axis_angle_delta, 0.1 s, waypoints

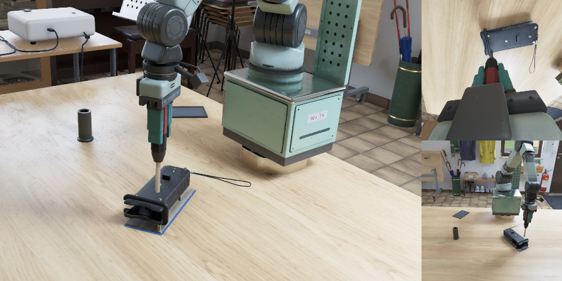R 461 99 979, 0 0 -100, -85 -53 0, 30. Camera 1019 914 1405, -59 -70 -40, -78 63 6

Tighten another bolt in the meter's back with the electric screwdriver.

position: -0.2 0.7 -1.2; rotation: -0.17 0.08 0.98 0.8; gripper: 0.0
